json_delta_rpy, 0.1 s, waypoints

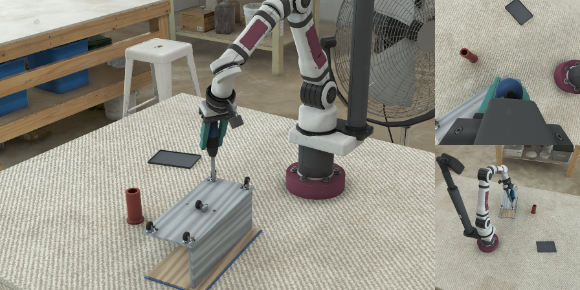R 329 -115 231, -20 -37 -91, -88 47 0, 33. Camera 1475 824 887, -71 -57 -41, -61 79 -3

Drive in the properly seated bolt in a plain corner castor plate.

{"arm": {"position": {"x": -3.1, "y": 3.9, "z": 15.0}, "rotation": {"roll": 0.7, "pitch": -0.7, "yaw": 0.1}, "grip": 0.29}}
